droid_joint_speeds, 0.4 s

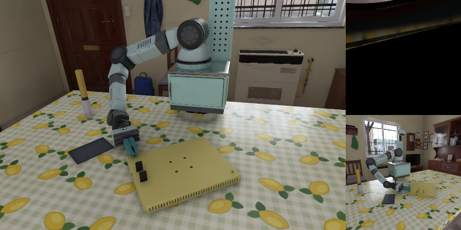R joints 95 106 50 104 26 30 30, 426 -162 809, 76 64 -10, -64 77 0, 6. Camera 1001 154 1282, -85 -25 -46, -26 96 -4

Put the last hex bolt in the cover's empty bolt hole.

[0.00, 0.01, -0.01, -0.01, 0.00, 0.01, 0.00, 1.00]
